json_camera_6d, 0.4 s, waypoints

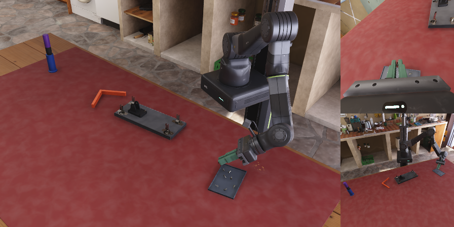R 186 166 1289, -81 43 39, 20 -43 88, 6. Base. Camera 971, 0 -81 -59
{"arm": {"position": [0.186, 0.166, 1.289], "rotation": [-0.547, -0.796, -0.260, 0.200, -0.426, 0.882], "gripper": 0.006}, "base": [0.000, 0.000, 0.000]}

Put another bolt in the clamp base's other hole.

{"arm": {"position": [0.146, 0.149, 1.314], "rotation": [-0.456, -0.872, 0.175, 0.486, -0.079, 0.870], "gripper": 0.000}, "base": [0.000, 0.000, 0.000]}
